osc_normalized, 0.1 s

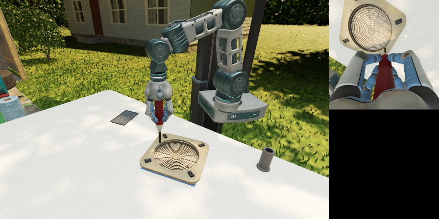R 260 -409 162, -2 2 -100, -78 -63 1, 32, tips 0 -23 157, 26 0 157, 0 28 157, -24 0 158. Base. Camera 879 -498 523, -87 15 -47, 17 98 0

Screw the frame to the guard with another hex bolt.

[0.000, 0.000, 0.000, 0.000, 0.000, 0.000, 0.83, 0.000, 0.057, -0.032, -0.087, 0.000, -0.055, 0.000, -0.088, -0.050, 0.082, 0.000, -0.056, 0.000, 0.000, 0.000]
